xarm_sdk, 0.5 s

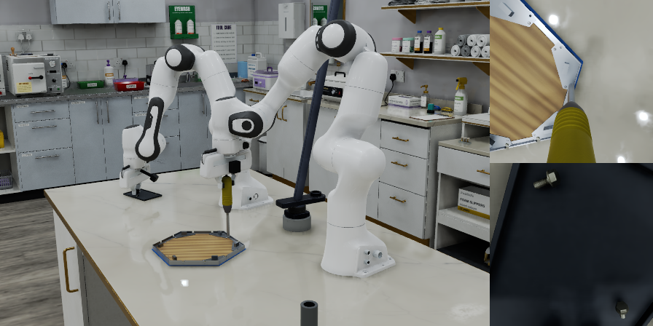R 373 -698 18, 0 0 -100, 74 68 0, 11. L 263 -19 197, 0 -1 -100, -96 -28 0, 34. Camera 1062 1658 707, -45 -86 -23, -89 46 -2
right.set_servo_cartesian([372.8, -697.6, 17.5, -179.9, 0.0, 132.5])
right.set_gripper_position(112)
left.set_servo_cartesian([263.2, -19.0, 196.7, 180.0, -0.7, -73.7])
left.set_gripper_position(363)

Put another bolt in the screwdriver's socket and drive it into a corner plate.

right.set_servo_cartesian([377.1, -701.2, 30.0, -179.8, 0.0, 132.5])
left.set_servo_cartesian([262.1, -19.0, 192.7, 180.2, -0.8, -73.7])
left.set_gripper_position(288)
